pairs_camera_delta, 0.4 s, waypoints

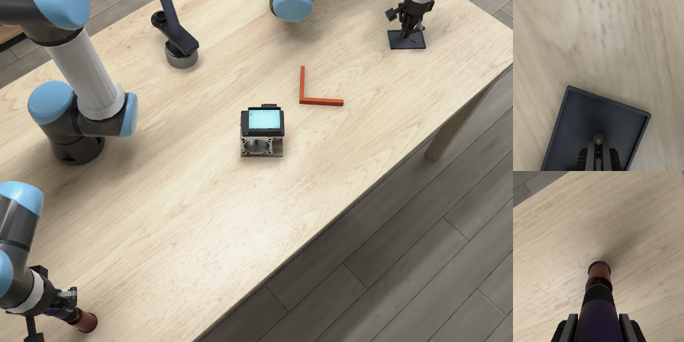R -408 277 948, 1 45 89, -98 18 -7, 35. L 480 -450 1497, 0 46 89, -35 -83 43, 3. Camera 1163, 0 -46 -89

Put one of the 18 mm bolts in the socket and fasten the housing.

R: position x=+3 y=-31 z=-59 grip=-12 | L: position x=-22 y=+14 z=-53 rotation rx=-0.5 ry=-5.3 rz=+4.3 grip=+1
